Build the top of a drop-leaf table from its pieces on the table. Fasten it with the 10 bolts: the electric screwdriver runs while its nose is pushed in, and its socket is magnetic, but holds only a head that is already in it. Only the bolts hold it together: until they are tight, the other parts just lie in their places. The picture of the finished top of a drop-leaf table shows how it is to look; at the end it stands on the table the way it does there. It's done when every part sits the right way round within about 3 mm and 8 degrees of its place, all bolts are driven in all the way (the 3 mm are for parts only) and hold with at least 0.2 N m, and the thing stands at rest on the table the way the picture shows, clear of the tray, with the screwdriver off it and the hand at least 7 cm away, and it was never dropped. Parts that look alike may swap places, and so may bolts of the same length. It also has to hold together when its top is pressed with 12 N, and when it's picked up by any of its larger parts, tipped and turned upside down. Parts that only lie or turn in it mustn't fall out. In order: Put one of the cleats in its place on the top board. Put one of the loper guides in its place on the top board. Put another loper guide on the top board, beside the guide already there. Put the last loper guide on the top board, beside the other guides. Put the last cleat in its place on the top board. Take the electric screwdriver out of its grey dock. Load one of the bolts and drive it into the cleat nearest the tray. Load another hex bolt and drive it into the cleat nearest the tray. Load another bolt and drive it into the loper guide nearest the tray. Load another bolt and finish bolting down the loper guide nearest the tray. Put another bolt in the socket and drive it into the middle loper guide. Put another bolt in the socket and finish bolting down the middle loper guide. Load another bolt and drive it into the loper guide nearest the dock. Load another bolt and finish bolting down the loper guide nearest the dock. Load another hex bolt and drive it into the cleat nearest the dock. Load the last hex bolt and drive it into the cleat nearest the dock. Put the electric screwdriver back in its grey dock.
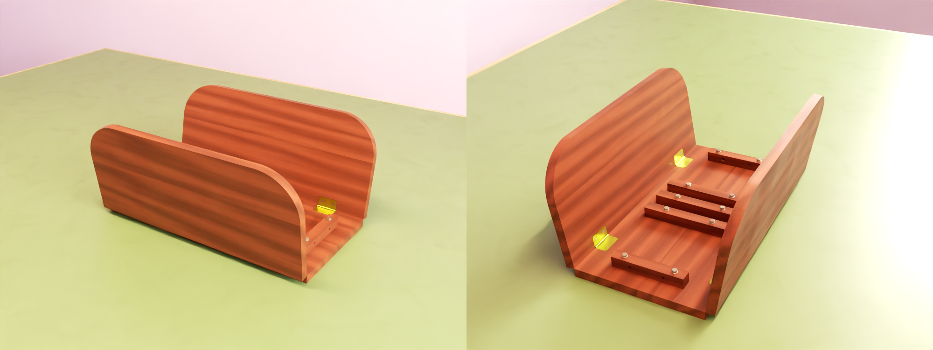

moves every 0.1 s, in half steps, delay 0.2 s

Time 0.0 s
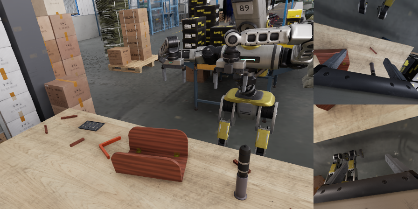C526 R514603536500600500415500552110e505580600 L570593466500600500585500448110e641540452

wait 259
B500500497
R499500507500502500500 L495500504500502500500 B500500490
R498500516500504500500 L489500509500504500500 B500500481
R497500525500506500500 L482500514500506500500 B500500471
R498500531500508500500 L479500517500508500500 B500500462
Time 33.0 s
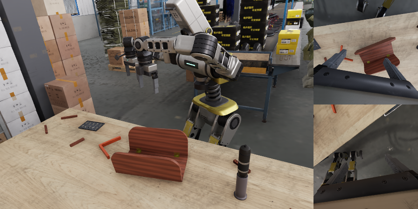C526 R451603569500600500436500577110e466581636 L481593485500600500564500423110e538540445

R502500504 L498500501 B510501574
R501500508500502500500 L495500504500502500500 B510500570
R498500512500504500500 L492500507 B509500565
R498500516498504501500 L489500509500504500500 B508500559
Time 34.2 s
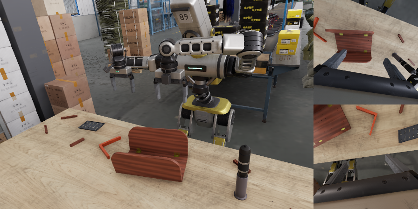C526 R444603517500600500411500546110e430580580 L505593452500600500589500454110e577541441

R499500518 L487500510498504501500e486496503
Re502506506 L494502502
R500500500 Le497496499
R499500503e498512496
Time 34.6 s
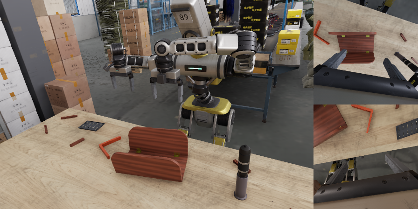C526 R444603522500600499413500550110e433579587 L501593455500600500587500450110e573541443

Le499494498
Re498508494
Le499494498
R500502500e498510494 L500502500
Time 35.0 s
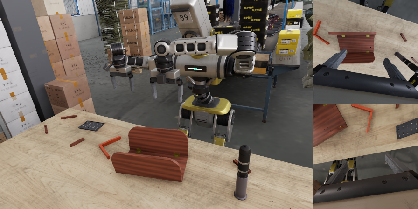C526 R443603522500600500413500550110e433579587 L501593455500600500587500450110e572541443

Re500500500
R500500500
hold
hold
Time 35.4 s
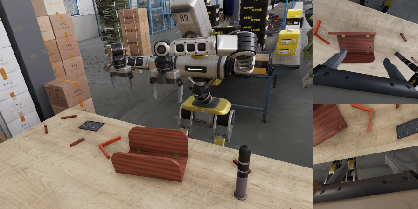C526 R444603522500600500413500550110e433580587 L501593455500600500587500450110e572542443

hold
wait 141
R500502500500500500486 L502500499500500500496
R497514493 L518512497500496500500
R494530485500502500462 L541526494500492500493
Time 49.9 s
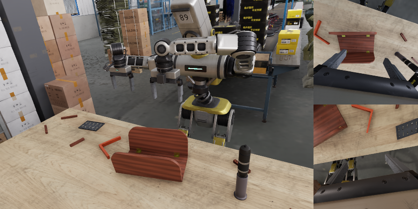C526 R444603522500600500413500549110e433579587 L501593455500600500587500450110e572541443

R493546477 L562540488500490500500
R488558470500502500477 L576548486500488500494
R486562467500502500500 L581552487500486500500
R487560468500502500489 L584552488500484500494e579514483
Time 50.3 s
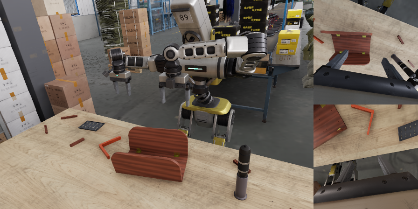C526 R442611519500600500414500550057e432580586 L511600453500600499590500456094e580543439

R488548477 L584552490500484500500
R491532484498502501500 L582552490502486499494
R496516491 L582552489502486499500
R498506496 L582552489499484498494e577526499
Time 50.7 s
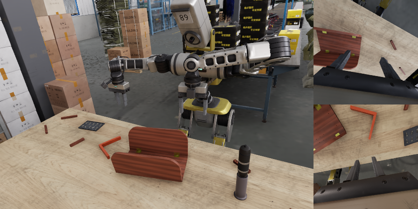C526 R439623512500600500414500552036e431583583 L532613450499600500595501467082e602548434

L584552488499484498500
L584550488500486500494
L584552488500486500500
L584552488499486498494e582540521
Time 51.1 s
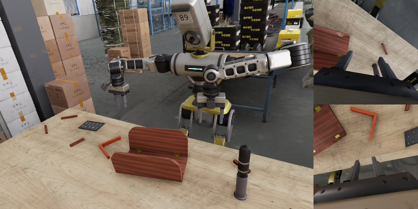C526 R439624512500600499415501552036e431583582 L548623448499600499597500477070e615553434

L581552487501486497500
L581550487500486500493
L582552489500484500500e586566547
L582552489499484498494
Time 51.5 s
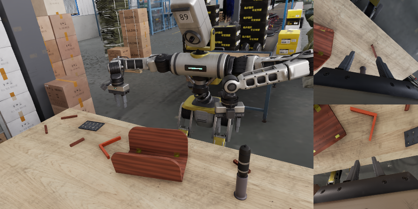C526 R439624512500600499415501552036e431583583 L566635445500600500599500488056e634563439

L584554488499486498500e575562567
L584554488499486498494
L582552489500486500500
L582552489500486500494
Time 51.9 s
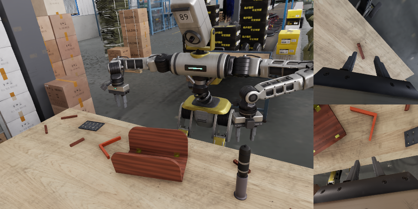C526 R439624512500600499415501552036e431583583 L585647442500600500600500499044e653577452

L582552489499484498500
L578550490499486498497
L565540489500488500500
L548530491500492500500
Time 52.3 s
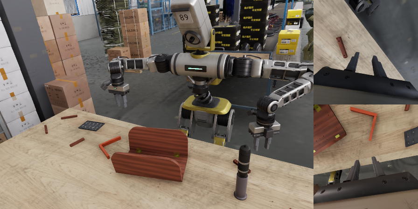C526 R439624512500600499415501552036e431583583 L602658440500600500599500511036e664586469

L526516496499496498500
hold
L500500500
hold
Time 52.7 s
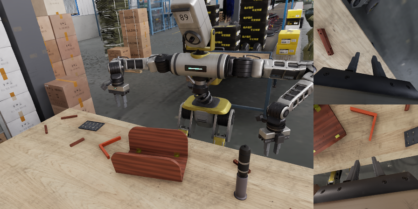C526 R439624512500600499415501552036e431583583 L611664439500600500599500516036e668587478

L500500500
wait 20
L497500499500498500500
L481502490500494500500e490488470
L460504482500488500500
L443508476500482500500
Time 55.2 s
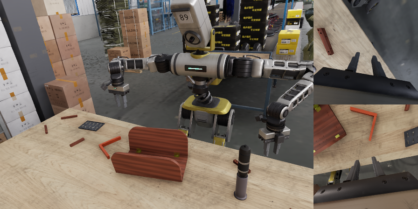C526 R439624512500600499415501552036e431583583 L611664438500600500599500517036e668587478

L432508471500478500500
L430506470501478502500e447490418
L430506470501478502500
L431508468498478501500
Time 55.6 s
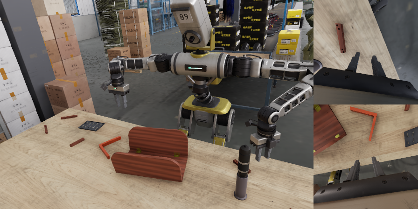C526 R439624512500600499415500552036e431582583 L598665433501600500595499531036e660583461

L434512471498480501500e441498440
Re499498498 L455522479500486500500
L478532489e471508475
Re500494500 L492534497499498503500
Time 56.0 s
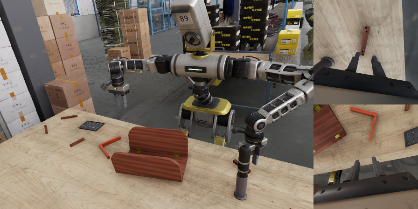C526 R439624512500600499415500552036e431584582 L583668426500600500589500545036e647581446

L498530501e493512494
Re500494500 L499516498
L502506499500500500500e500506500
Re500494500 L500498500
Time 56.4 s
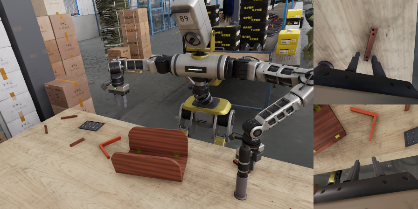C526 R439624512500600499415500552036e431584582 L581675426500600500588500547036e642582441

Le503504501
Re500496500
L500500500500500500464
L500500500
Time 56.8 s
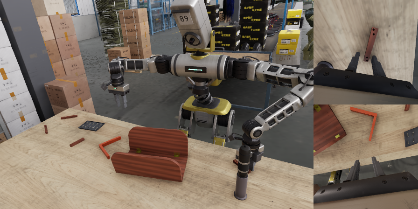C526 R439624512500600499415500552036e431584582 L581675425500600500588500547036e641583441

hold
hold
hold
hold
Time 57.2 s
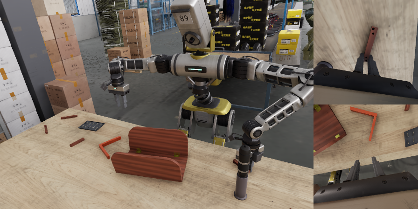C526 R439624512500600499415500552036e431583582 L582675425500600499588501547013e641582441

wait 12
R514498492497500493500 L500484500
R537496479491500482500 L500462500
R558496462482500473500 L484444504506506509500
R577494450477500464500 L463434515513516521500
R589490442474500457500 L441430526519526536500
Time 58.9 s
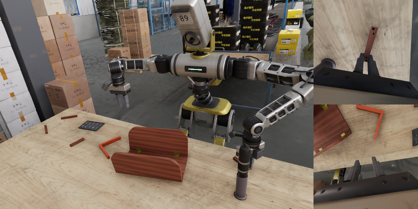C526 R444624509509599494415511552036e431583582 L581669426499600500589501546013e643582443

R593488441473500455500 L425432533521534547500
R591486442471500456500 L417436536520536555500
R588484441471500456500 L415436535517536558500
R586484441473500455500 L415432535516534560500
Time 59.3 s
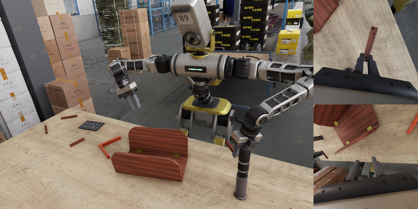C526 R466621495543586474426550545036e430586579 L565653432468593519593527525013e647580446

R587482443473500455500 L417432534512532562500
R587482443471502456500 L419432535509528565500
R587482443471502456500 L419428535507524566500
R585480444471500456500 L418426533504522568500
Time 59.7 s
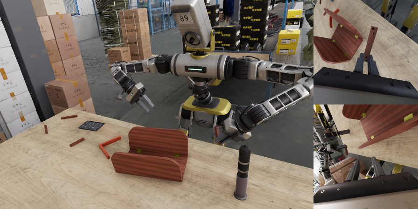C526 R482618484565565460445576534036e429589576 L549639439440572536579561510013e647581446

R582480447471500456500 L420426532502518568500
R566484456476500462500 L435438526500512558500
R546488469483500474500 L456456518499508541500e482538492
R534492478488502481500 L467468514499504530500e487558501
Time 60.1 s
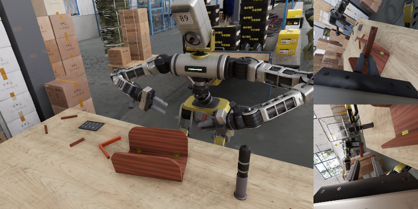C526 R502613471582528450476596515036e430603565 L530622447419531549537593502013e642588442

R533494480489502483500 L473474513500502526500e489572509
R531492481489500483500 L473472513500504526500e486578512
R532490478489500483500 L470468512499502529500e478580515
R534494478488500481500e531560475 L468466511499502530500e469586519
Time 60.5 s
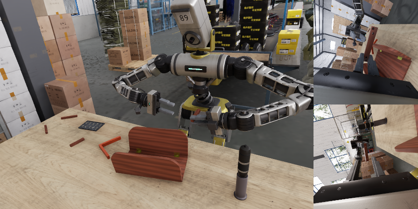C526 R509612467584514448488599507036e432609562 L524616449416516551519598500013e640598442

R527494482491500484500 L477474507501500523500e474566517
L490488502
hold
hold
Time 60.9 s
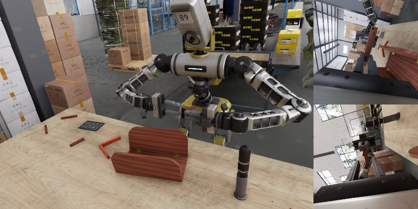C526 R515610463585500447500600500036e437619556 L519610451415500552501600500013e634614446

R500500500
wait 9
R502500499
R515500494e511514489
R530498488
R534500484
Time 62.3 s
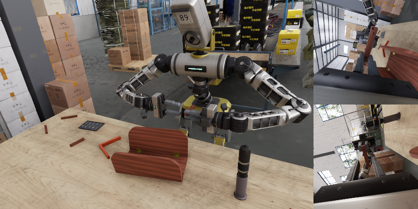C526 R515610463585500447500600500036e437620556 L519610451415500552501600500013e634615446

R532500483
R526500485
R521500487
R512500493
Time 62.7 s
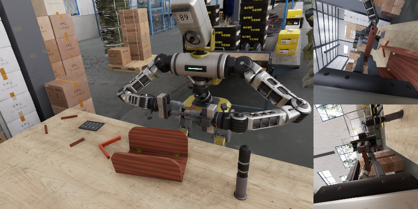C526 R522610459585500447500600500036e439622549 L519610451415500552501600500013e634614446

hold
hold
R500500500498500501464
hold
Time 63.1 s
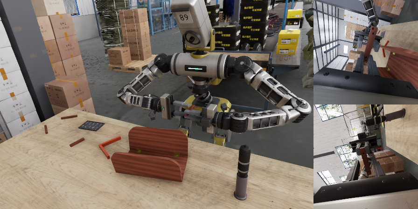C526 R524610458585500447500600500036e440622547 L519610451415500552501600500013e634614446

hold
hold
hold
hold
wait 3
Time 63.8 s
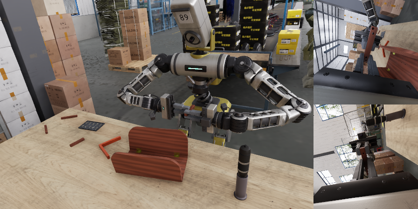C526 R524610458585500447500600500012e440622547 L519610451415500552501600500013e634614446

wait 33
L500502500498500501523
hold
L500500500
hold
hold
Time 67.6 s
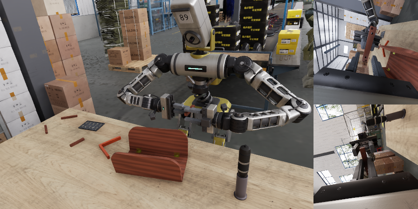C526 R524610458585500447500600499012e440622547 L519610451415500552500600499036e634615446

hold
L506500498
L524500486e513504512
L544500471504500498500e523506521
L563500459511500489500e533500523
R499502498502500504500 L573502456519500477500e539486521
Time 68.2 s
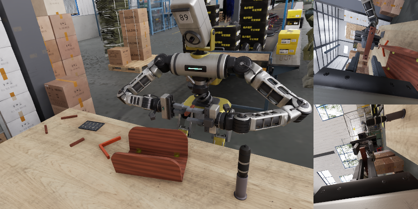C526 R524610458585500447500600500012e440622547 L522610449415500552500600500036e635615447

R496510491507500517500 L572506458529498460500
R493520483515498531500 L567506462541494447500
R487528477521498546500e471416449 L563506464546490443500
R482534473523498556500 L563508464545488445500
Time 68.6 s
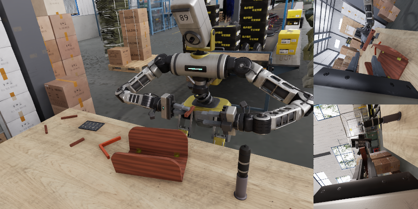C526 R524612456585509448491600503012e438619545 L538611440415511552523596518036e644611451

R479538470526496563500 L563508464544484443500
R476540467529494566500 L566508465544482443500
R474538467529494566500 L567506464542478444500
R473534470529494566500e537420410 L567506462542474444500
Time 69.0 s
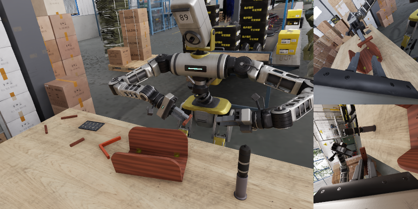C526 R520619450573552456451585519012e434601532 L552613432418530549555566551036e651597452

R472532473531492565500 L567506462542470444500
R470530473532490563500 L567506462540468445500
R471528475533490560500 L567506462538466446500
R471524477531490556500 L567506462537462446500
